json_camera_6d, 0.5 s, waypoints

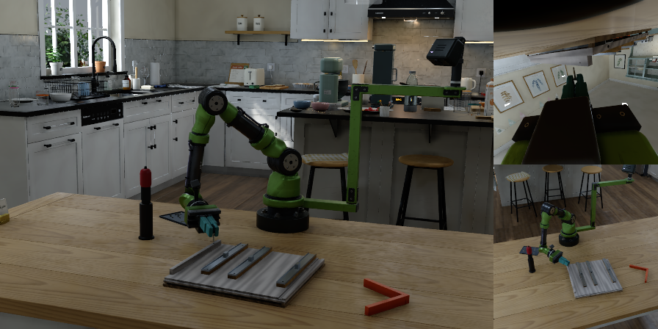R -94 182 1775, 35 33 -87, 93 -5 36, 6. Camera 1327, 2 -98 -18
{"arm": {"position": [-0.094, 0.182, 1.775], "rotation": [-0.079, 0.941, 0.329, 0.933, -0.046, 0.358], "gripper": 0.006}}

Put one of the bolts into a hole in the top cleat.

{"arm": {"position": [-0.094, 0.189, 1.777], "rotation": [-0.079, 0.941, 0.328, 0.933, -0.046, 0.356], "gripper": 0.000}}
